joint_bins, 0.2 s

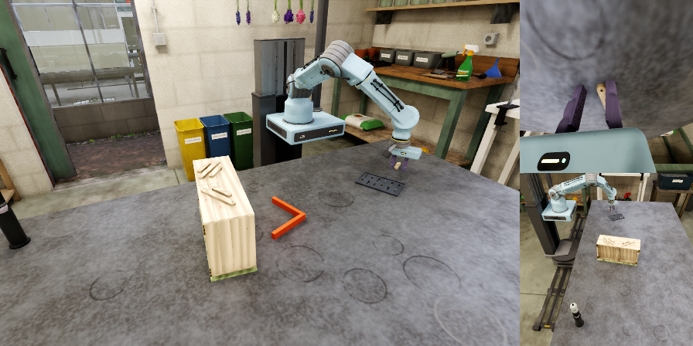R joints 16 63 47 96 -72 57 -79, 589 129 13, -2 4 -100, -86 -50 0, 30. Torso joints 489. Base. Camera 1273 -738 521, -81 34 -48, 40 92 -2

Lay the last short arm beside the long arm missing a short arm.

129 124 130 129 131 131 126 107 128 128 128 128
